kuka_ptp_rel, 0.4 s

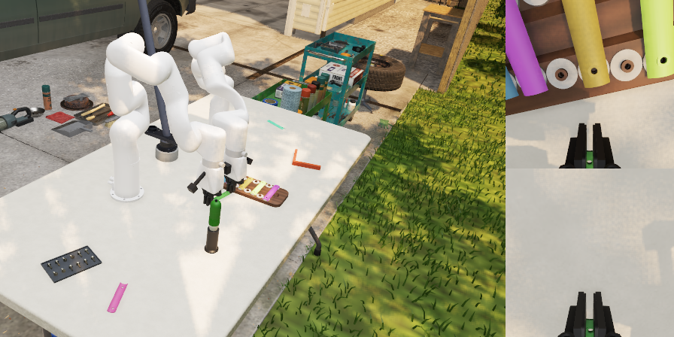R joints 14 -7 5 160 1 28 121, 358 -227 49, -1 -1 -100, -98 20 1, 7. L joints 93 37 -44 109 33 48 110, 384 -101 49, 0 2 -100, 98 -20 0, 6. Camera 1057 -1475 1010, -34 80 -49, 88 46 12

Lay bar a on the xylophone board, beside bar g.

R: PTP_REL {A1 3.76, A2 4.17, A3 4.92, A4 -5.65, A5 -0.40, A6 1.38, A7 4.32}
R: GRIP(8.2)
L: PTP_REL {A1 3.78, A2 -8.11, A3 -4.76, A4 12.54, A5 -2.11, A6 -5.05, A7 1.65}
L: GRIP(7.8)
